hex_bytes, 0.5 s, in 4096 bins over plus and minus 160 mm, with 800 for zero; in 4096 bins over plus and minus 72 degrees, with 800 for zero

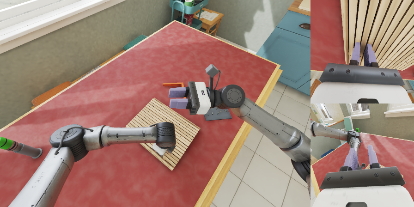R 58 352 243, -100 1 -1, -1 2 100, 30. L 38 643 163, 1 100 -1, 63 0 78, 15. Base. Head 0 58. Camera 680, 0 84 54, 100 0 0

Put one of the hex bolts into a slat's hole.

800800800800800800AF67FD7FE741800800800D50800800800800800
